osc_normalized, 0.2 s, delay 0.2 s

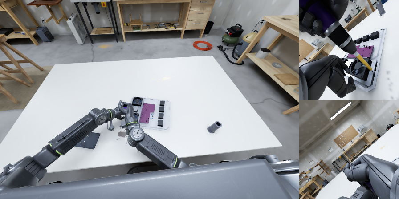R 456 129 971, 58 81 -8, 82 -57 6, 0, tips 30 55 86, 17 32 57, 5 29 59, -7 24 58, -18 23 57. L 463 118 816, 11 -14 -98, -63 76 -18, 3, tips 14 -28 90, 15 -51 92, 6 -36 62, -8 -34 55, -18 -33 50. Base. Head -6 54. Camera 126 -6 1453, 58 -6 -81, -10 -99 0

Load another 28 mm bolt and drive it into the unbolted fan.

[0.000, 0.000, -0.006, 0.000, 0.000, 0.000, 1.00, 0.000, 0.000, 0.000, 0.000, 0.000, 0.000, 0.000, 0.000, 0.000, 0.000, 0.000, 0.000, 0.000, 0.000, 0.000, 0.000, 0.000, 0.000, 0.000, 0.000, 0.000, 0.93, 0.000, 0.000, 0.000, 0.000, 0.000, 0.000, 0.000, 0.000, 0.000, 0.000, 0.000, 0.000, 0.000, 0.000, 0.000, 0.000, 0.000, 0.000, 0.000, 0.000]
